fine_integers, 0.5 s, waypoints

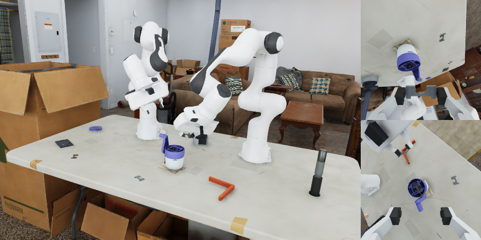R 468 -80 323, 9 57 -82, 72 -61 -34, 62. L 502 116 237, -13 -57 -81, 79 -55 27, 49. Camera 1617 575 662, -87 -39 -28, -42 91 4
46807,-8024,32257,-23898,-9747,-4289,6233,50163,11640,23656,23485,11067,-5157,4933

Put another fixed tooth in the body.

47293,-4608,29345,-20754,-15390,-7052,6233,48712,2475,26134,20223,15241,-7732,4013
